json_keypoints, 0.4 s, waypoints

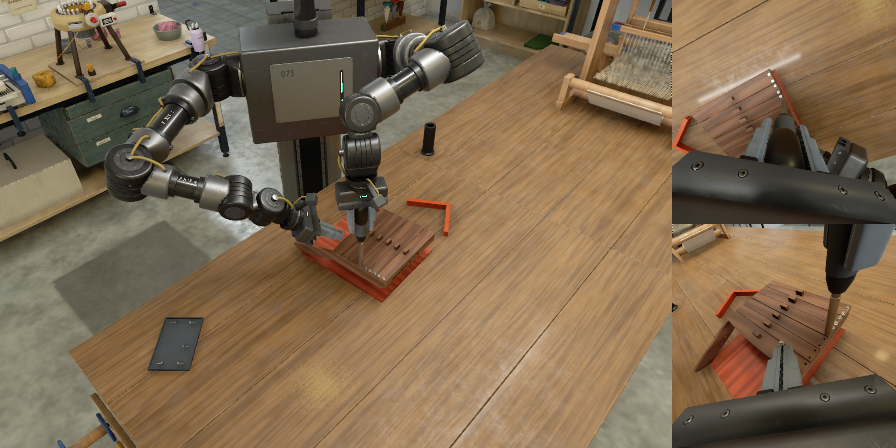R 427 8 122, 0 82 -57, 100 -2 -2, 2. L 503 52 211, 0 0 -100, 0 -100 0, 35. Base. Camera 1377 -139 1008, -74 11 -66, 17 98 -3
{"right": {"points": [426.5, -90.4, 191.0, 416.1, 8.1, 122.4, 437.7, 7.7, 122.0]}, "left": {"points": [503.2, 51.6, 331.3, 503.5, 24.7, 211.2, 503.5, 79.3, 211.4]}, "base": [0.0, 0.0, 0.000]}

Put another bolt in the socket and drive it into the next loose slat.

{"right": {"points": [426.0, -79.4, 162.4, 415.6, 19.4, 94.3, 435.6, 19.4, 94.2]}, "left": {"points": [503.9, 51.7, 327.6, 503.7, 29.7, 207.5, 503.7, 74.4, 207.7]}, "base": [0.0, 0.0, 0.001]}
